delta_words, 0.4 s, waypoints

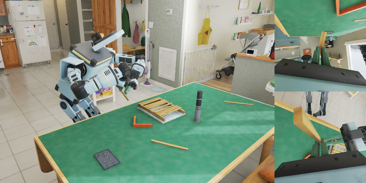R -119 564 1447, -17 85 49, 33 -42 84, 6. L -88 607 1488, -33 42 -84, 82 -32 -48, 7. Base. Camera 804, 0 37 93, 100 0 0

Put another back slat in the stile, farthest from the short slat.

R right 0 close 6 L left 4 down 5 near 10 tipaway 0 open 2 B500500500
